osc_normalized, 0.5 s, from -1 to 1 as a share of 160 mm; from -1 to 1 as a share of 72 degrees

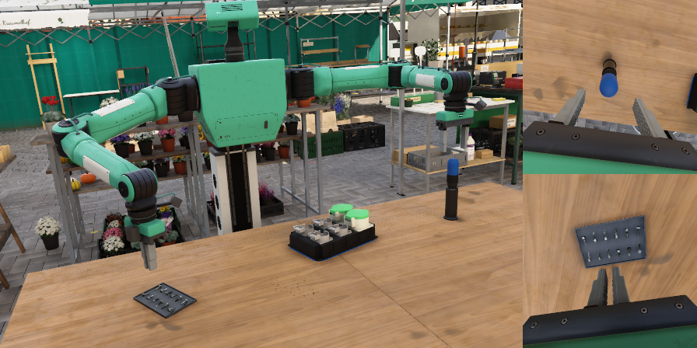R 622 -422 110, 0 0 -100, 88 48 0, 8. L 522 593 255, -1 1 -100, 0 -100 -1, 72. Base. Camera 1671 -445 600, -92 29 -27, 32 94 -7

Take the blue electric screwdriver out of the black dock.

[0.058, 0.000, -0.107, 0.000, 0.001, 0.049, 0.83, -0.001, 0.006, -0.134, -0.002, -0.002, 0.000, -0.32, 0.000, 0.000, 0.000]
